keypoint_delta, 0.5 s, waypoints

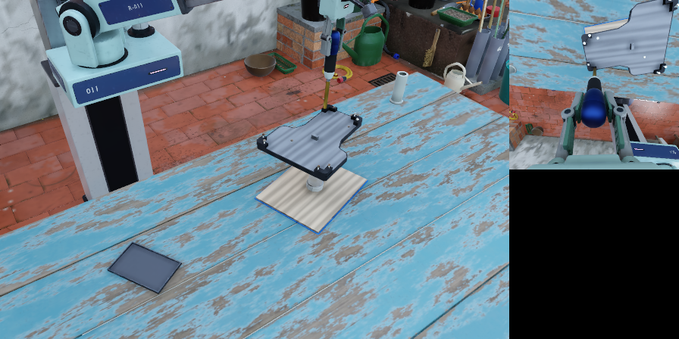R 195 495 1064, -1 100 2, -72 1 -69, 34. Base. Camera 878, 0 65 76, 100 0 0

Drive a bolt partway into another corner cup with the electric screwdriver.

R500490498476500478525500525 B500500500
